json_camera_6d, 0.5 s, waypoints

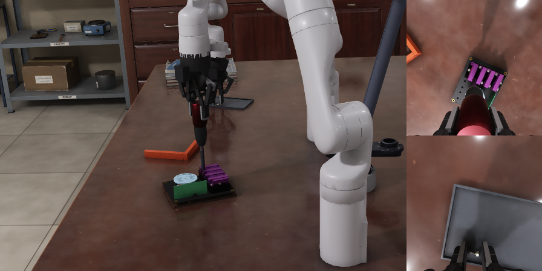R 47 -130 2346, 6 93 36, 97 2 -22, 18. L -11 -68 1683, 6 93 36, 63 25 -73, 37. Camera 1524, -7 -93 -36
{"right": {"position": [0.047, -0.130, 2.346], "rotation": [0.215, -0.367, 0.905, 0.975, 0.022, -0.222], "gripper": 0.018}, "left": {"position": [-0.011, -0.068, 1.683], "rotation": [0.772, -0.275, 0.574, 0.633, 0.245, -0.734], "gripper": 0.037}}

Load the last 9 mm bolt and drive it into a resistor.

{"right": {"position": [0.047, -0.130, 2.345], "rotation": [0.214, -0.366, 0.906, 0.975, 0.022, -0.222], "gripper": 0.018}, "left": {"position": [-0.011, -0.068, 1.683], "rotation": [0.772, -0.282, 0.570, 0.632, 0.248, -0.734], "gripper": 0.000}}
